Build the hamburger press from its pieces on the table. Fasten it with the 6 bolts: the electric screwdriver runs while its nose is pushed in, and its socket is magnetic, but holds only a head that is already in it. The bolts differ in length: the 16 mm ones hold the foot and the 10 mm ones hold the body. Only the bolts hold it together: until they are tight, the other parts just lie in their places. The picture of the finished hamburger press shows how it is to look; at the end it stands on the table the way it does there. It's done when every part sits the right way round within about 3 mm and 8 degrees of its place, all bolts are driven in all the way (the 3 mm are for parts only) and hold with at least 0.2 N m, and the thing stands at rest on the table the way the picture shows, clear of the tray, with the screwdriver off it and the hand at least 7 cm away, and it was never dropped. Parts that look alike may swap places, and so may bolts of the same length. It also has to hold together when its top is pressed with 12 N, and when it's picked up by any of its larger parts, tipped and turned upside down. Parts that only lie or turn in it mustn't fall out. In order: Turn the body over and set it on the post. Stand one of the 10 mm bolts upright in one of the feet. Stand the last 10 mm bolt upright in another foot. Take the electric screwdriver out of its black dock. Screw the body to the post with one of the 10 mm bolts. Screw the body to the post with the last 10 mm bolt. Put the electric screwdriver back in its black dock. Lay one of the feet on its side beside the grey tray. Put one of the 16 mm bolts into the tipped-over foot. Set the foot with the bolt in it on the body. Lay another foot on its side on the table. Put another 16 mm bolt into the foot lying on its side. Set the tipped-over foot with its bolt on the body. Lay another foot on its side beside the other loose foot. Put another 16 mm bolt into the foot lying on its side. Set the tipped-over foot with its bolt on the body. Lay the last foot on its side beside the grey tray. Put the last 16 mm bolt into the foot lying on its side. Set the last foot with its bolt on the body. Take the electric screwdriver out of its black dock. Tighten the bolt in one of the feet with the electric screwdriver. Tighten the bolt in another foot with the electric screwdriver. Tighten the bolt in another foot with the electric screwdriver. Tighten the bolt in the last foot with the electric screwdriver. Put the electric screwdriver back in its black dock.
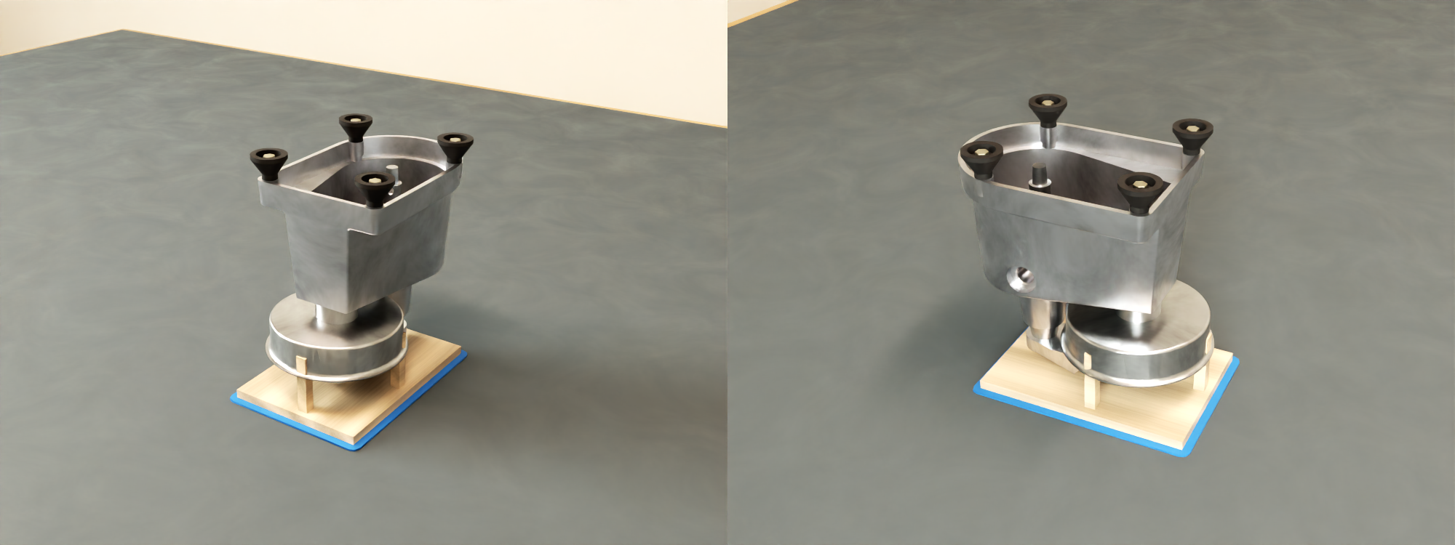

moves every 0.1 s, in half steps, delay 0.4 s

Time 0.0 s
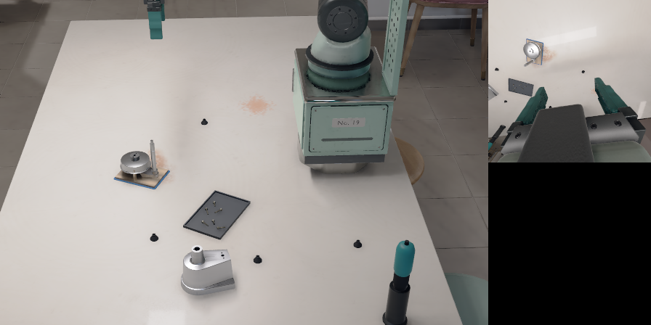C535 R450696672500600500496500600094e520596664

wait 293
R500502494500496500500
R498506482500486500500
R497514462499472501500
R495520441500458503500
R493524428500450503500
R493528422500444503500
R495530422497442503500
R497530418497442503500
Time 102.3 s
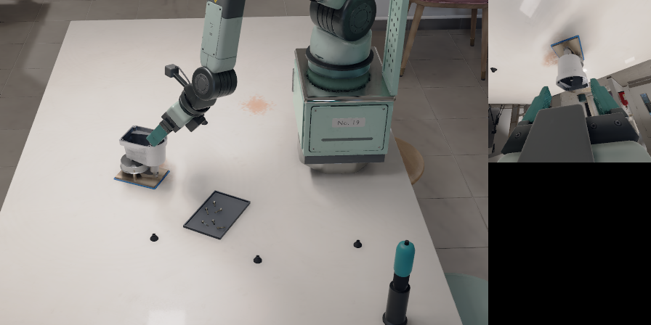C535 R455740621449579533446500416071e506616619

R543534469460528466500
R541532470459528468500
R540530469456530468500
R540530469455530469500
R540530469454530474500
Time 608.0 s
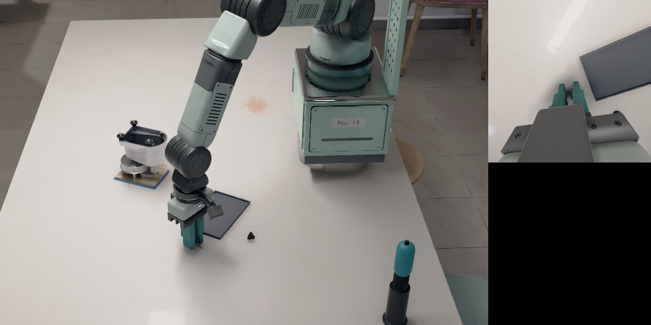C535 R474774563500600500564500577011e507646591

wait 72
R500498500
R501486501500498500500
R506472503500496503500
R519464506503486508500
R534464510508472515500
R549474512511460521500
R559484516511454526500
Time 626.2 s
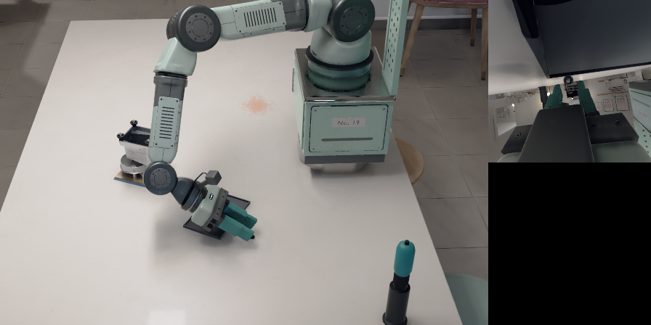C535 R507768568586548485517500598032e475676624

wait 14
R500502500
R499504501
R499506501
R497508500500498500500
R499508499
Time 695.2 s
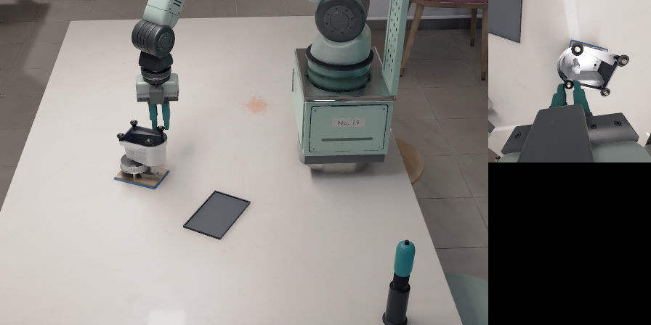C535 R452742633500600500400500496018e489621670

hold
hold
hold
hold
hold
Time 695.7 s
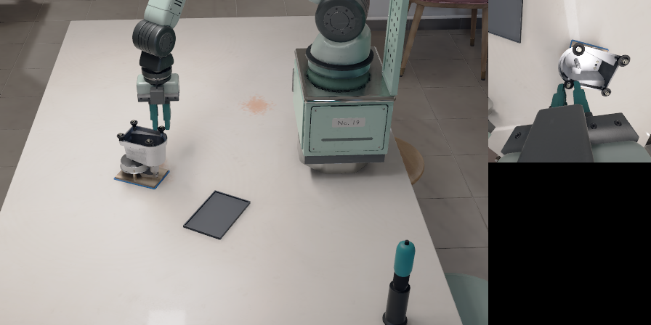C535 R452742633500600500400500496018e489621670

hold
hold
hold
hold
hold
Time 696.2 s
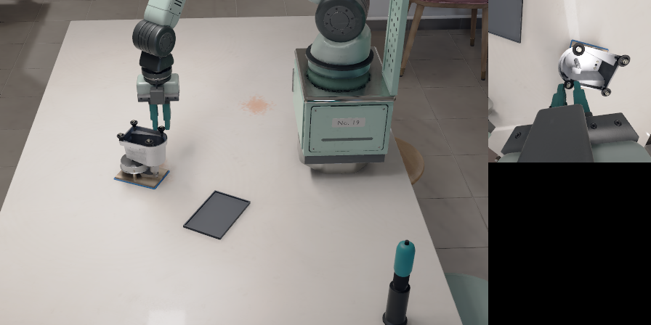C535 R452742633500600500400500496018e489621670

hold
hold
hold
hold
hold
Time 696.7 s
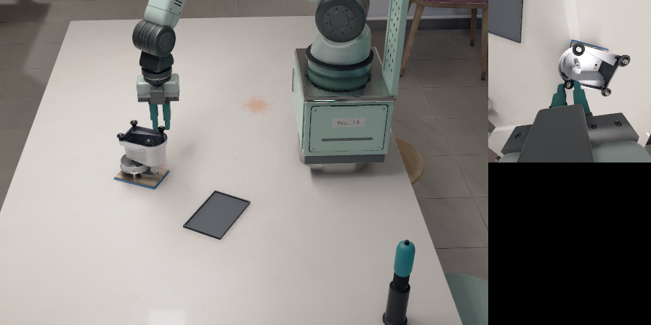C535 R452742633500600500400500496018e489621670

hold
hold
hold
hold
hold
hold
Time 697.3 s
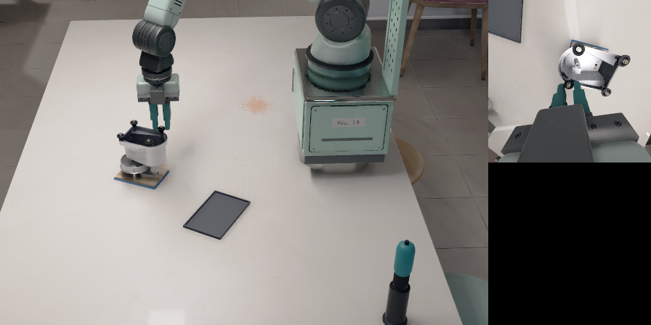C535 R452742633500600500400500496018e489621670

hold
hold
hold
hold
hold
hold
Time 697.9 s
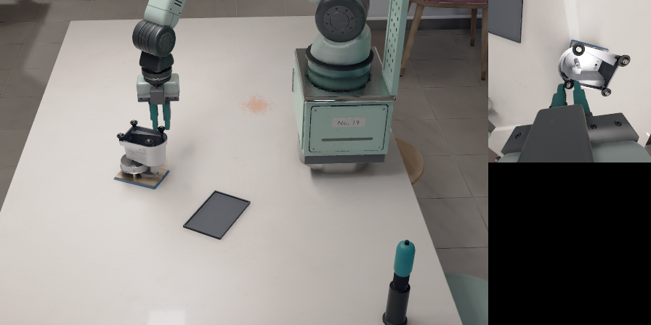C535 R452742633500600500400500496018e489621670

hold
hold
hold
hold
hold
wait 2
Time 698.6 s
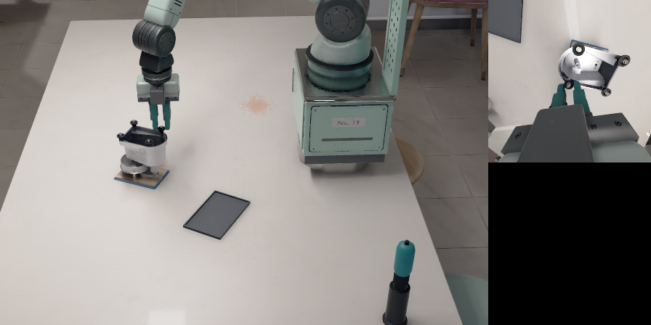C535 R452742633500600500400500496018e489621670

hold
hold
hold
hold
hold
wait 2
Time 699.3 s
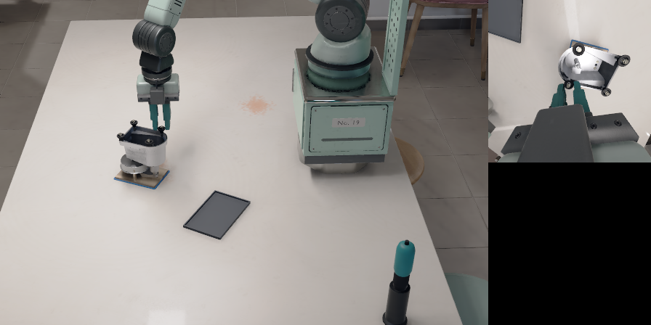C535 R452742633500600500400500496018e489621670

hold
hold
hold
hold
hold
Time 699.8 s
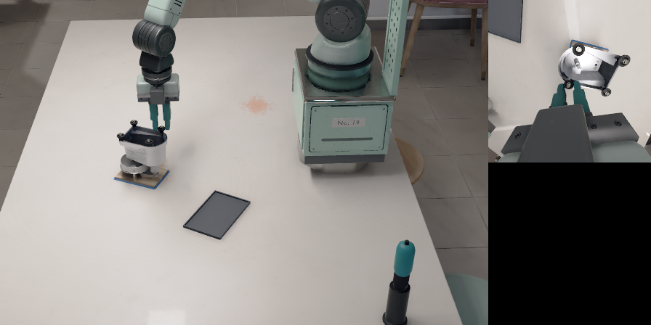C535 R452742633500600500400500496018e489621670

hold
hold
hold
hold
hold
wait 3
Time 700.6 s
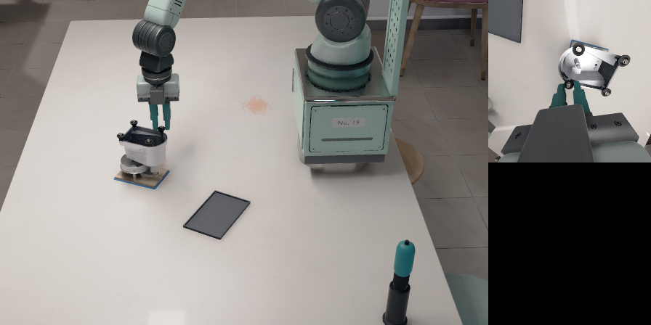C535 R452742633500600500400500496018e489621670

hold
R501500499
hold
R503498500
hold
R500500500
hold
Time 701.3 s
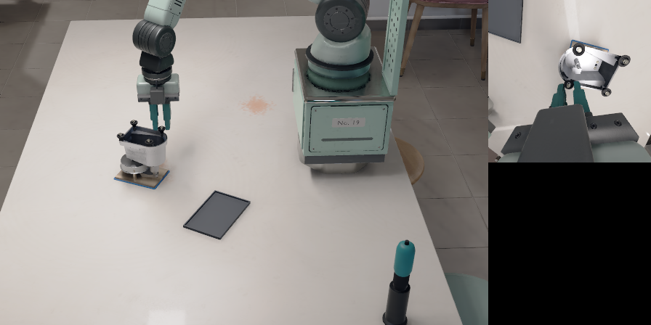C535 R453742633500600500400500496018e489621670

hold
hold
hold
hold
hold
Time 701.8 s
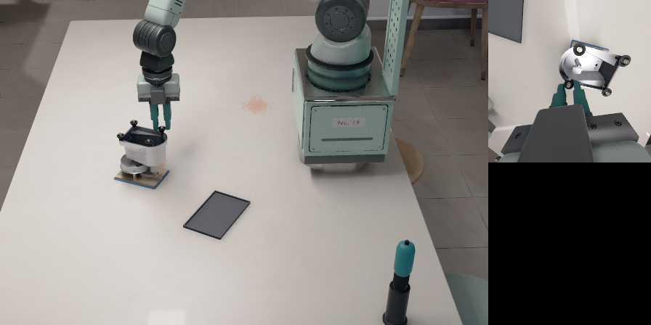C535 R453742633500600500400500496018e489621670

hold
hold
hold
hold
hold
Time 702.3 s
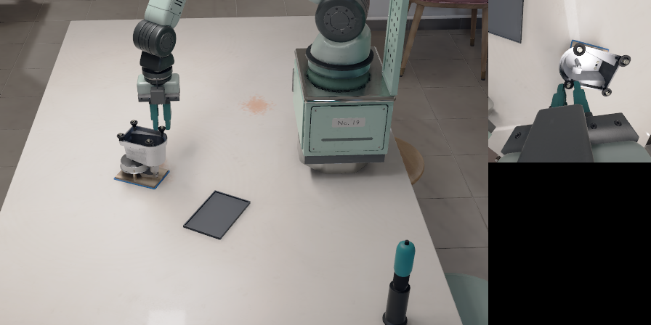C535 R453742633500600500400500496018e489621670

hold
hold
hold
hold
hold
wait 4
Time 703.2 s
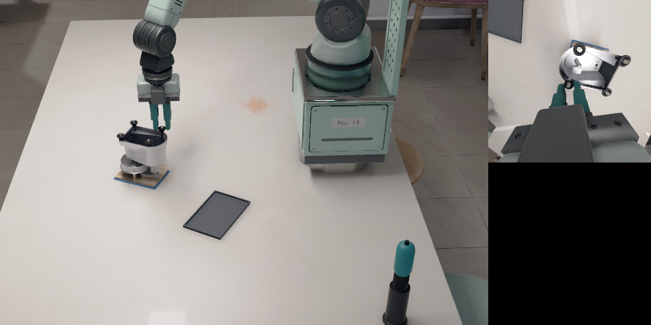C535 R453742633500600500400500496018e489621670

hold
hold
hold
hold
hold
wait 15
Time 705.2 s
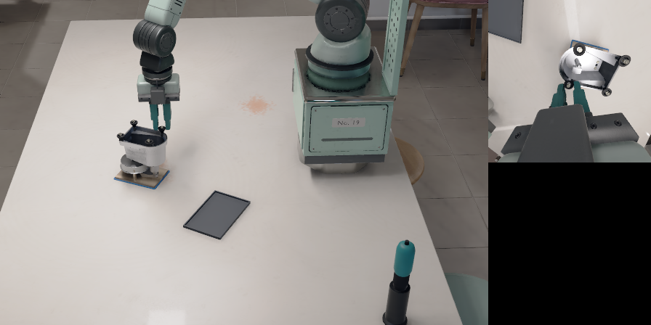C535 R453742633500600500400500496018e489621670

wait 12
R497500500
hold
hold
hold
hold
hold
hold
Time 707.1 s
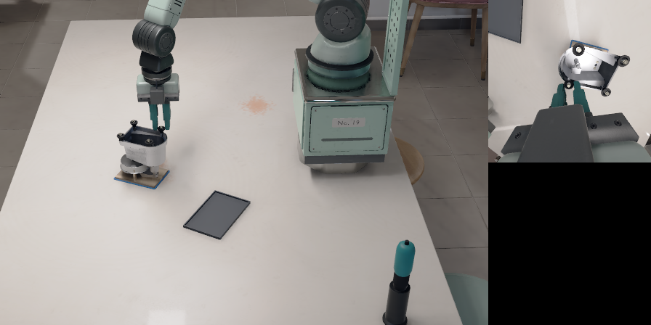C535 R452742633500600500400500496018e489621670

hold
hold
hold
hold
hold
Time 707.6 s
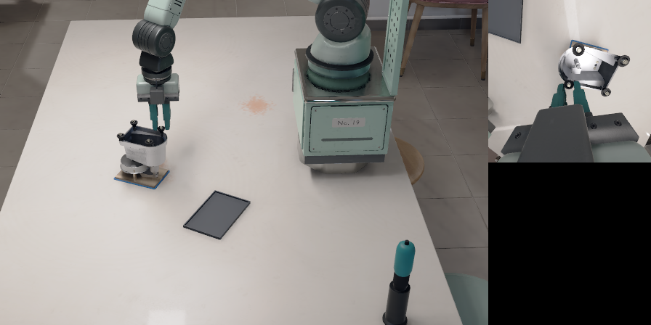C535 R452742633500600500400500496018e489621670

hold
hold
hold
hold
hold
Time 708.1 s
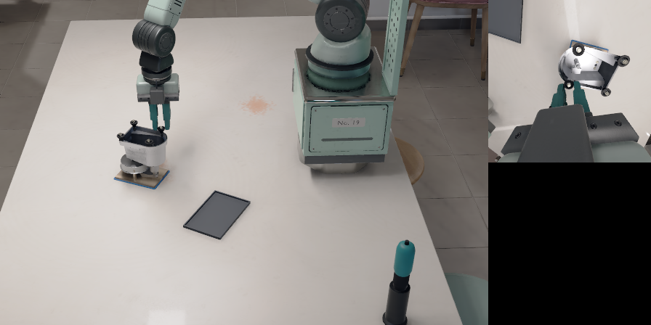C535 R452742633500600500400500496018e489621670

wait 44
R500502500
hold
hold
R500500500
hold
hold
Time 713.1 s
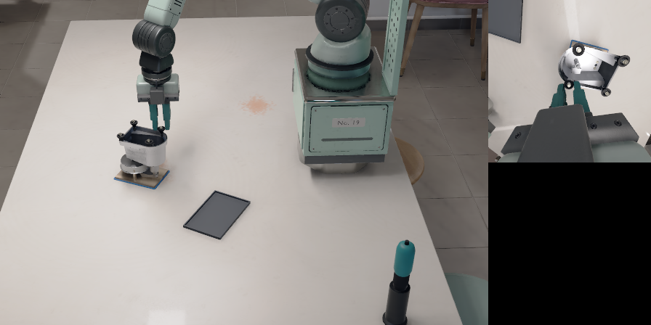C535 R452742633500600500400500496018e489621670

hold
hold
hold
hold
hold
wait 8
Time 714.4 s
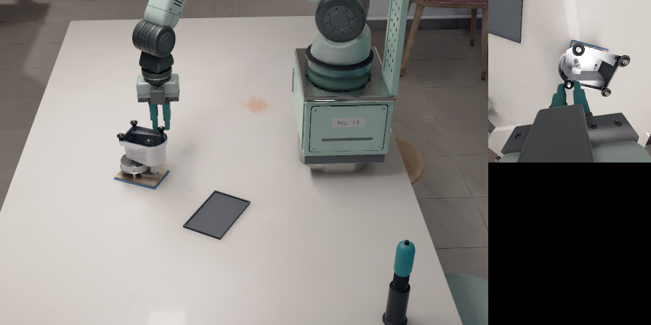C535 R452742633500600500400500496018e489621670

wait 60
R500500500500500500515
R500500500500500500514
hold
hold
R500498500
R500486500
R501470496500500500534
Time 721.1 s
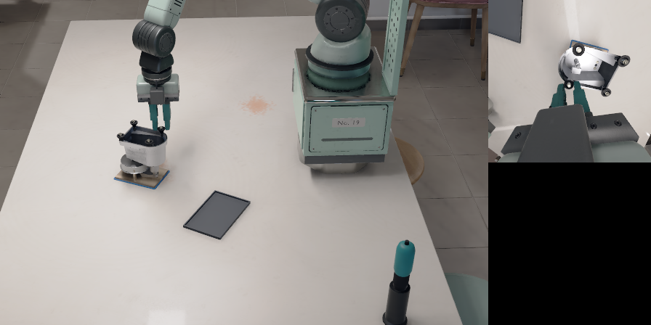C535 R452742633500600500400500496025e489621670

R500460476500498500500
R499454450500496500500
R504466422500492500500
R507480403500490500500
R515490392500490500500
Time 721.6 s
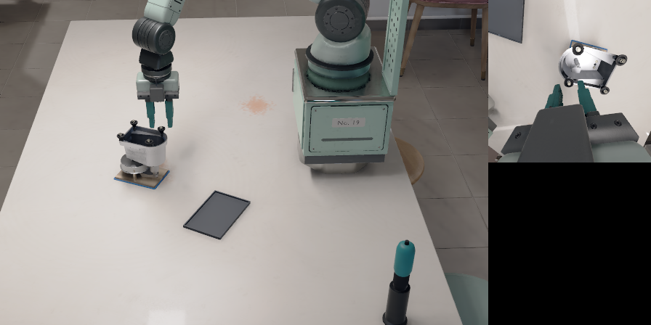C535 R452740633500600500400500496032e491620670

R520492393500492500500
R524492394499490501500
R531492393500490500500
R535490394500490500500
R540492398500492500500e500514441
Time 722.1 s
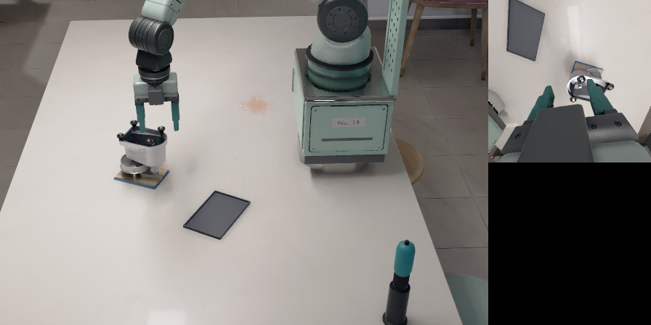C535 R454732613500600500401500490066e491618660

R547492396499490501500
R550494402500490500500
R554492403500490500500
R559492407499492499500
R560492411499492499500
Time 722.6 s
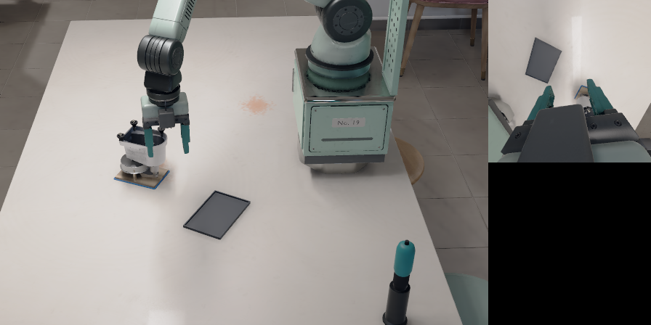C535 R462730586500600500402500482066e491621643

R566492411500492500500
R572492414500490500500
R576492421500490500500
R579492423500492500500
R580492425499492501500
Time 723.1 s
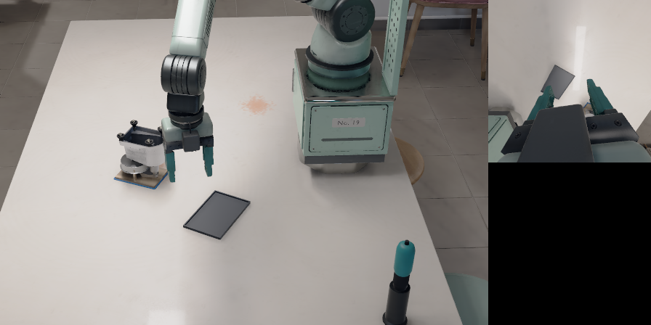C535 R476728562500600500403500474066e494624627

R585492426497492500500
R589494430499492499500e532516448
R590494438500492500500
R597494440500490500500
R595492444500492500500
